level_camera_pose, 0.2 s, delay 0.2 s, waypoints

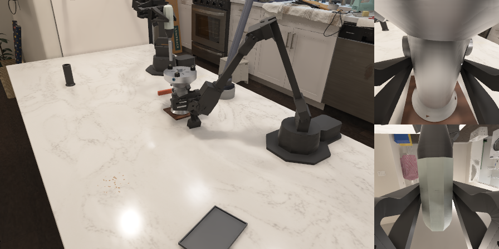R -61 191 1120, 69 18 -70, 72 0 70, 34. L -27 483 1095, -41 14 90, 91 1 41, 60. Camera 565, 0 49 87, 100 0 0
R485548530569518430572500570034 L493621524459514590591501541060

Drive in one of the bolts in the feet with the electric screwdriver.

R485549529568522430572500570030 L493621524459513590591500541056
